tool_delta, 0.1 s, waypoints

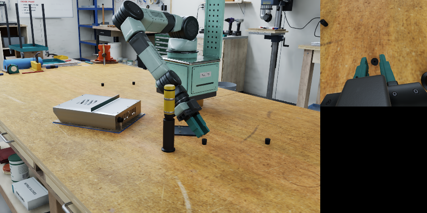R 156 412 1058, 54 70 -47, -66 0 -75, 28. Camera 1217, 0 29 96, 100 -1 0

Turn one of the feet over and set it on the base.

R488500513500500501500
